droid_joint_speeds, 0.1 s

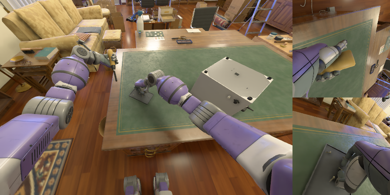R joints 68 12 -47 64 46 -54 -16, 597 -6 -1, 0 0 -100, 69 72 0, 5, tips 17 33 106, 18 61 108, 6 43 74, -10 40 66. L joints 79 16 -20 49 71 -59 102, 746 109 206, 46 -88 6, -31 -9 95, 0, tips 66 -95 79, 21 -34 83, 5 -29 68, -12 -32 64. Torso joints 431. Base. Head -5 54. Camera 159 -7 544, 59 -5 -81, -9 -100 0

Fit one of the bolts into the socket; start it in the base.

[0.00, 0.00, 0.00, 0.00, 0.00, 0.00, 0.00, 1.00, 0.000, 0.026, 0.000, 0.003, -0.029, -0.004, 0.000, 0.000, 0.000, 0.000, 0.000, 0.000, 0.00, 0.00, 0.00, 0.00, 0.00, 0.00, 0.00, 1.00, 0.000, 0.000, 0.000, 0.000, 0.000, 0.000, 0.000, 0.000, 0.000, 0.000, 0.000, 0.000, 0.000, 0.000, 0.000, 0.00, 0.00, 0.00]
